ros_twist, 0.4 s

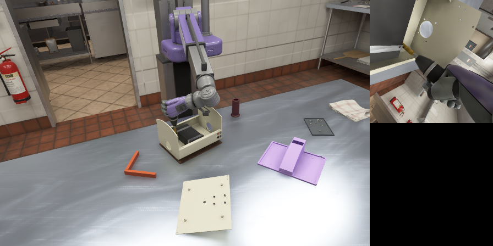R 556 -303 168, -93 -33 -19, 37 -89 -26, 0, tips 37 65 102, 19 31 75, 6 29 74, -8 26 68, -19 28 64. Base. Camera 1535 -523 711, -81 26 -53, 34 94 -6

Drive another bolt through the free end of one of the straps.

twist: {linear: {x: -0.001, y: -0.007, z: 0.000}, angular: {x: 0.00, y: 0.00, z: 0.00}}
gripper: {position: 0.000}
thumb: {thumb_x: 0.000, thumb_y: 0.000, thumb_z: 0.000}
index: {index_x: 0.000, index_y: 0.000, index_z: 0.000}
middle: {middle_x: 0.000, middle_y: 0.000, middle_z: 0.000}
ring: {ring_x: 0.000, ring_y: 0.000, ring_z: 0.000}
little: {little_x: 0.000, little_y: 0.000, little_z: 0.000}
cmd_vel: {linear: {x: 0.000, y: 0.000}, angular: {z: 0.000}}
